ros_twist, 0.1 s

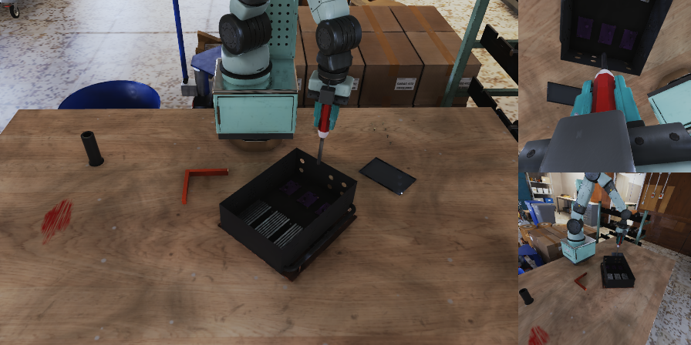R 326 171 289, 0 -2 -100, -33 -94 2, 27. Camera 1176 1 897, -74 1 -67, 1 100 0

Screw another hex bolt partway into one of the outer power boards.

twist: {linear: {x: -0.123, y: 0.189, z: 0.004}, angular: {x: 0.01, y: -0.01, z: 0.63}}
gripper: {position: 0.000}
